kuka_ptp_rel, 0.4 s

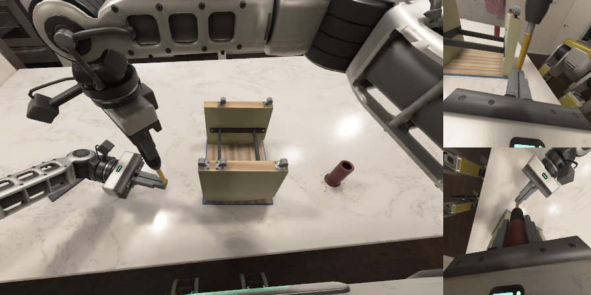R joints 96 -7 -89 86 -84 91 -37, 340 125 1023, 0 0 -100, 76 65 0, 30. L joints 35 52 -68 82 148 -71 65, 343 135 863, -25 -95 -17, -97 25 0, 1. Torso joints 443. Base. Head -4 53. Camera 114 -5 1308, 60 -4 -80, -7 -100 0

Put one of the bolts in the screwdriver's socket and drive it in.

R: PTP_REL {A1 -0.33, A2 -0.06, A3 0.36, A4 0.09, A5 -0.49, A6 0.48, A7 -16.27}
R: GRIP(19.9)
L: PTP_REL {A1 0.33, A2 0.63, A3 -0.22, A4 1.15, A5 -0.78, A6 1.09, A7 1.02}
L: GRIP(0.4)
